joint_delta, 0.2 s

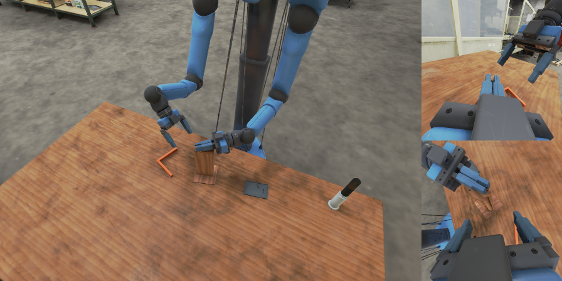R joints 4 17 101 38 -107 -66, 546 -117 988, 13 58 -80, 98 -22 0, 94. L joints -10 0 92 82 -43 -85, 558 -26 981, 61 -79 -8, -79 -61 -8, 6. Torso joints 723. Base. Camera 1073 289 1724, -59 -29 -76, -43 90 -1

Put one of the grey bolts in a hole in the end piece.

R500500499500500500500 L500499501496500505494 B500500500
